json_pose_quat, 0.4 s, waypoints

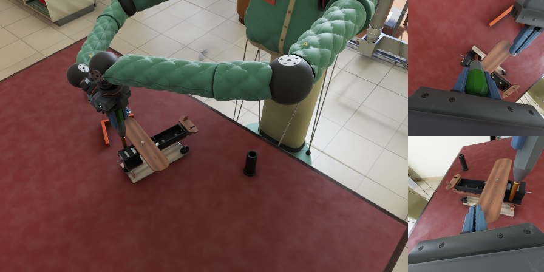R 733 -235 151, -22 83 -52, 96 26 1, 3. L 822 -150 237, 0 1 -100, -98 -20 0, 33. Camera 1254 583 1057, -51 -44 -74, -65 76 0
{"right": {"position": [0.733, -0.235, 0.151], "rotation": [0.389, -0.527, -0.694, -0.300], "gripper": 0.003}, "left": {"position": [0.822, -0.150, 0.237], "rotation": [0.004, -0.776, 0.631, 0.003], "gripper": 0.033}}

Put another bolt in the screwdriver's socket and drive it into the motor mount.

{"right": {"position": [0.747, -0.171, 0.151], "rotation": [0.451, -0.502, -0.652, -0.345], "gripper": 0.000}, "left": {"position": [0.822, -0.150, 0.233], "rotation": [0.005, -0.776, 0.631, 0.001], "gripper": 0.020}}
